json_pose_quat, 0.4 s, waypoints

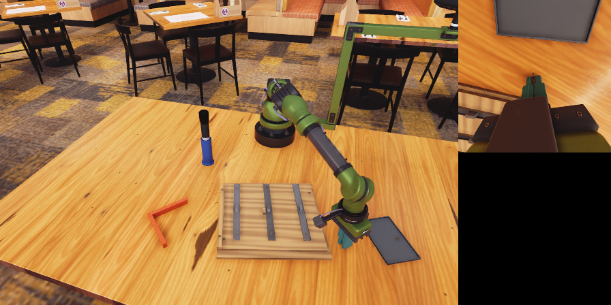R 478 295 14, -8 8 -99, 73 68 0, 6. Camera 1059 164 720, -75 -26 -60, -31 95 -2
{"arm": {"position": [0.478, 0.295, 0.014], "rotation": [0.053, -0.397, -0.916, -0.021], "gripper": 0.006}}

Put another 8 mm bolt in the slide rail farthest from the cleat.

{"arm": {"position": [0.479, 0.286, 0.037], "rotation": [0.011, -0.413, -0.910, 0.031], "gripper": 0.000}}
